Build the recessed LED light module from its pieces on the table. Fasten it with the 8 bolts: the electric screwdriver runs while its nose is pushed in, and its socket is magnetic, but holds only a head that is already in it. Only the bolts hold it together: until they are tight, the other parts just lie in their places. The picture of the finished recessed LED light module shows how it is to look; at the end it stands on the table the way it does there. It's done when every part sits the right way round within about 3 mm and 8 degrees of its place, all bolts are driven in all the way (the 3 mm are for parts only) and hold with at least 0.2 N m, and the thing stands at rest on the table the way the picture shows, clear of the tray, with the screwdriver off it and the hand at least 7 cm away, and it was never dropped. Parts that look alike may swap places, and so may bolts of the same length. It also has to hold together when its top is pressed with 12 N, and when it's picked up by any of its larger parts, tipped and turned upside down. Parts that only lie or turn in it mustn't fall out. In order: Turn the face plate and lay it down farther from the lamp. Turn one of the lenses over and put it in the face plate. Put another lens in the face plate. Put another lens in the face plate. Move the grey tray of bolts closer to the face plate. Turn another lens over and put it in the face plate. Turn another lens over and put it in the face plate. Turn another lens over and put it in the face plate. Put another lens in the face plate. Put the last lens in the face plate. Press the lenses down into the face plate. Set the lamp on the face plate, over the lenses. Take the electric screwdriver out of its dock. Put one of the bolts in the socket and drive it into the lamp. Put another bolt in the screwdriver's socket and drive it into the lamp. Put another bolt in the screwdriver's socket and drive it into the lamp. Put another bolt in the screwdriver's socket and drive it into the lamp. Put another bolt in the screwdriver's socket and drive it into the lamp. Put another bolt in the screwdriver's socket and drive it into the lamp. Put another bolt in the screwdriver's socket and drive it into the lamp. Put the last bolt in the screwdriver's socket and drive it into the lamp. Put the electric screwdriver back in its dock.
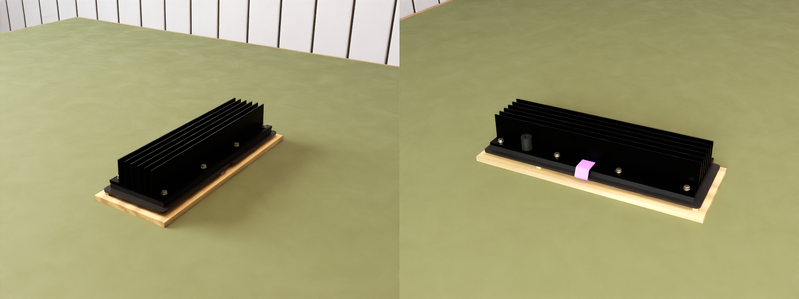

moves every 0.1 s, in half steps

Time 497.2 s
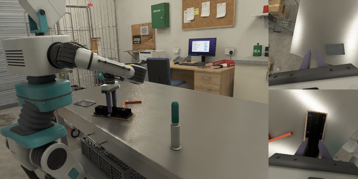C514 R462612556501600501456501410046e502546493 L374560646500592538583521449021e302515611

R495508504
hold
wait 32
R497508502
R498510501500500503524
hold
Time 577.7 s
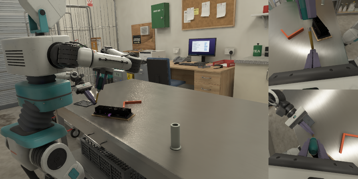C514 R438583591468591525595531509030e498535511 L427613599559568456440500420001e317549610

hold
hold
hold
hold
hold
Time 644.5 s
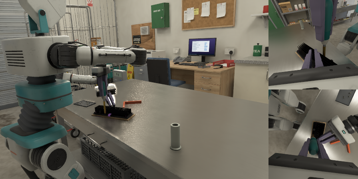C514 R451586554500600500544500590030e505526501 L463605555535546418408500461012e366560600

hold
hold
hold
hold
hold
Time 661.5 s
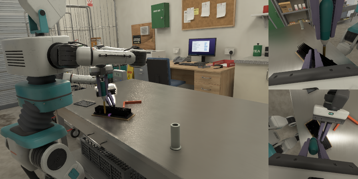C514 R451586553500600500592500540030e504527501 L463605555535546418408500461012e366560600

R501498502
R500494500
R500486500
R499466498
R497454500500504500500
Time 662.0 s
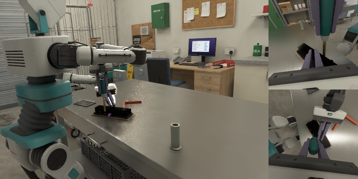C514 R451581553500600500592500540030e505525502 L463605555535546418408500461012e366560600

R496456515497520502500
R496466528494530505500
R496480525494524505500
R500492513497516502500
R500498507500510503500
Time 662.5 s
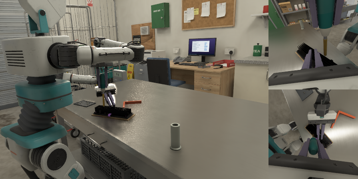C514 R450575558497600496598504522030e503522506 L463605555535546418408500461012e366560600

R499498508501508502500 L500498500
R499498508498510501500 L500490500
R500498510498510501500 L498476501
R502498509498510501500 L496462511
R502498509498510501500 L489458526
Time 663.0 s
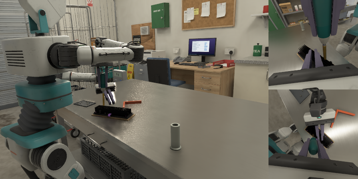C514 R450575560494600495599506511030e502522507 L462599557535546419408500460012e365558602

R502498509500510503500 L477476549501498502500
R500498510500510503500 L464494566505494504500
R499498508498508501500 L452506570515486506500
R499496508498508501500 L443508565523478511500
R500496510498510501500 L441508561526472515500
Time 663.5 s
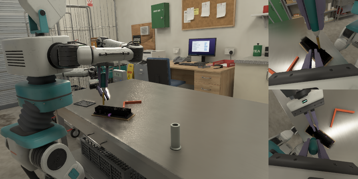C514 R450574563492600495600508503030e501522509 L452598573541556428413501451012e350553610

R498496514498516504500 L441506561527470520500
R500494530496536508500 L440504560527470523500
R501490544495558514500 L440504560527470523500
R500490550495566516500e496498505 L440504560525470524500
R500490547498566517500 L439506558522470526500
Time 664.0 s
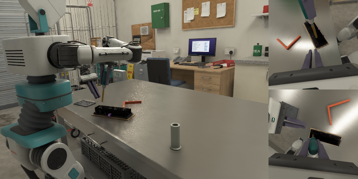C514 R450573572480598496591517463030e500522511 L435599590544580460431501427012e330539616

R501492542500566517500 L439508558521470529500
R501494534502566516500 L441510554520468530500
R497494530505564516500 L443510555518468531500
R492494526506558515500 L445514553517468532500
R492496519504548512500 L447522552516468535500
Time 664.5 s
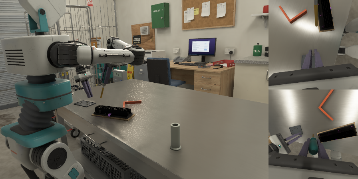C514 R449571582467593517546531417030e503525505 L417603607524597489460500409012e326531617

R491494514504538509500 L450526547515468536500
R494494509504526505500 L454534542512468536500
R496496505502514503500 L462538536509470533500
R500498503501506502500 L472536526506474528500e542500503
L479530518505480524500
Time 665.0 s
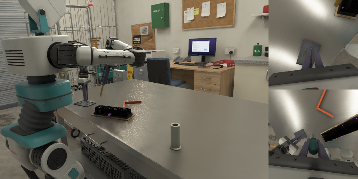C514 R448571584467591524529534411030e504526503 L406612617495600501487500401012e335531618

R500498500 L488518511504488515500
L495510506502492509500
L497506502
hold
hold
hold
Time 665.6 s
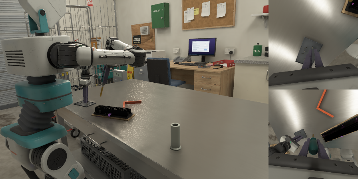C514 R448571584467591524530534411030e504526503 L405614618489599502492501400012e340531618

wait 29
L500502500
L500504500
L500508500
L498510501
L498510501
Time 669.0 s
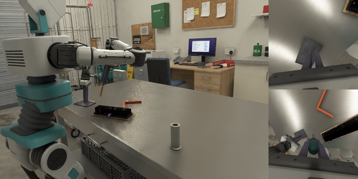C514 R448571584467591524530534411030e504526503 L405616618489599501492501400012e340532618

L500508500500502500500
L500508500
L500508500
L500506500
L500504500
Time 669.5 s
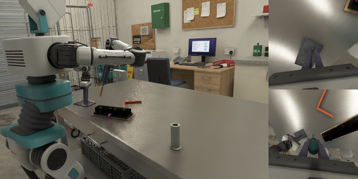C514 R448571584467591524530534411030e504526503 L405618618489599502491500400012e340533618

L500504500
L500504500
hold
L500502500
L500504500
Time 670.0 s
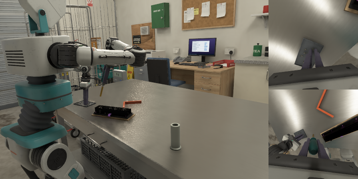C514 R448571584467591524530534411030e504526503 L405619618489599502491501400012e340533618

L500504500
L500504500
L500506500
hold
L500500500
hold
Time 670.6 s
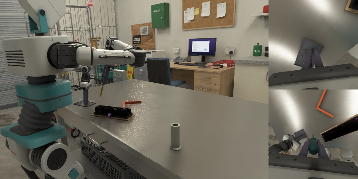C514 R448571584467591524530534411030e504526503 L405619618489599501491500400012e340534618

hold
hold
hold
hold
L500500500500500500488
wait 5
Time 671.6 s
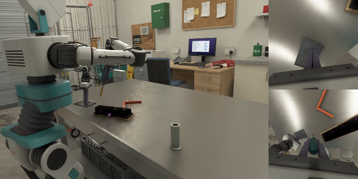C514 R448571584467591524530534411030e504526503 L405619618489599502491500400002e340534618

hold
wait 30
L498494501
L498486501
L503476498498506491500
L510472493497512480500
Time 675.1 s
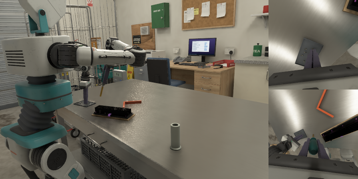C514 R448571584467591524530534411030e504526503 L405616618491600501489500401002e338532618

L519476486494520465500
L531482475489528451500
L541488465484534445500
L549492459480536443500
R497506502 L555498457477534445500
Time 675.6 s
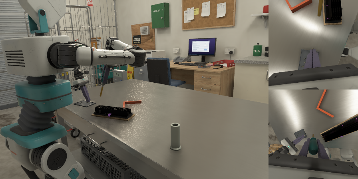C514 R448571584467591524530534411030e504526503 L415612610533593486462500407002e318535615

R491516504 L553504458475530449500
R483530510 L547506463478526457500
R476542518 L539504469481522464500
R478538517 L528502477485516476500
R486526511 L518502484489510486500
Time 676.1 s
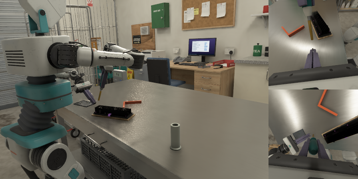C514 R443579587467591524530534411030e501531506 L426613601557572460443500418002e317545612

R494510505 L510500490494504492500
hold
L500500500
hold
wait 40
R498500501
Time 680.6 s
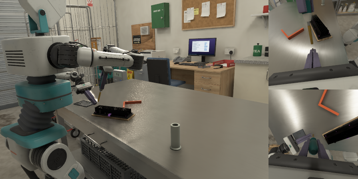C514 R442581588467591524530534411030e501531507 L427613599559567456440500420002e318547611

R489498508
R481500512
R481506512
R486512511
R494510505
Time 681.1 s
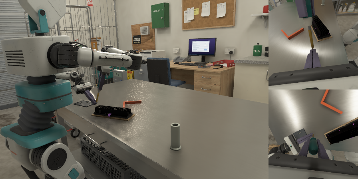C514 R438583590467591524530534411030e499532510 L427613599559567456440500420002e318547611

R498504501
R501502502
R498500504
R495500504
R494500499
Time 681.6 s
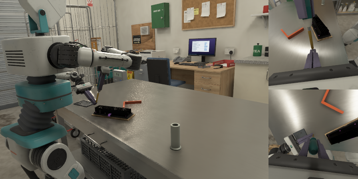C514 R438583591467591524530534411030e498532511 L427613600559568456440500420002e318547611

L502496499
R499502496
R500502497
R502502499
hold
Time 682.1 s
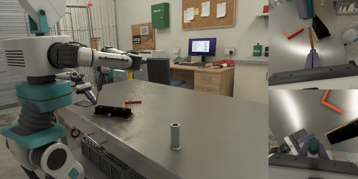C514 R438583591467591525530535411030e499532510 L427613599559568456440500420002e318547611

R498500501
hold
hold
R500502500
hold
hold
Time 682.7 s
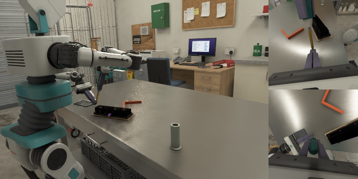C514 R438583591467591525530535411030e498532511 L427613599559568456440500420002e318547611

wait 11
R498502501500498500500
R497504502503490498500
R496504501506480495500
R497504500508476494500
R498504501510476493500
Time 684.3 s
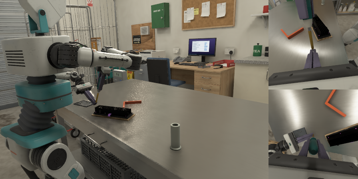C514 R438583591467591524541537417030e498532511 L427613599559568456440500420002e318547611

R498502501508476494500
R498502501508476494500
R498502501508476494500
R498502501510476493500
R498502501510478493500
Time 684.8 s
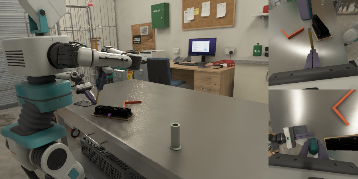C514 R438583591467591524559540430030e498532511 L427613600559568456440500420001e318547611

R498502501508478494500
R500502500508476494500
R500502500508476494500
R498502501508476494500
R498502501510476493500
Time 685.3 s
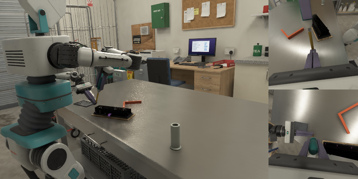C514 R438583591467591524576541450030e498532511 L427613599559568456440500420002e318547611

R498502501511478494500
R498500501509478496500
R498500501508476494500
R498500501510476493500
R498502501511476494500
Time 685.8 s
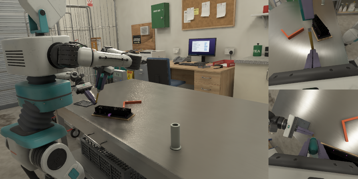C514 R438583591468591524588539471030e498532511 L427613600559568456440500420001e318547611

R500502500509476496500
R498500501508478494500
R498500501508478494500
R497500502508476494500
R497500502509476496500
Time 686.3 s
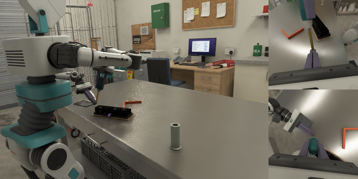C514 R438583591468592524594535494030e498532511 L427613599559568456440500420001e318547611

R498500501509478496500
R498502501509478496500
R498502501509476496500
R498502501508482497500
R498500501501502502500
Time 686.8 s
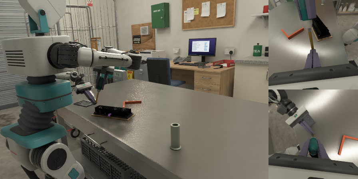C514 R438584591467591524594530515030e498532511 L427613600559568456440500420001e318547611

R498500501496516505500
R498500501
hold
R498500501500502500500
hold
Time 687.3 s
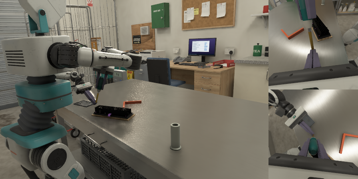C514 R438584591467591524594531509030e498532511 L427613600559568456440500420001e318547611

hold
hold
hold
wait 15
L502498499500500500514
L502498499500500500511
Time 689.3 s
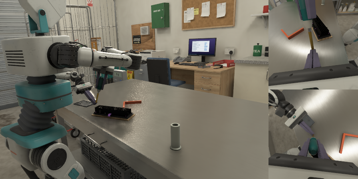C514 R438584591468592524595531509030e498532511 L427613600559568456440500420001e318547611

hold
hold
L499498498
hold
L494504502
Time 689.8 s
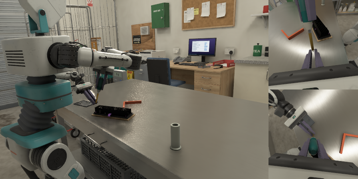C514 R438584591467591524595531509030e498532511 L428613599559568456440500420012e318547611

L488506507500502500500
R503494500500498500500 L488494504500504500500
R508488497499494498500 L498468491500510500500
R515478494496484495500 L510458480500514500500
R527470490496474491500 L518466477499512498500
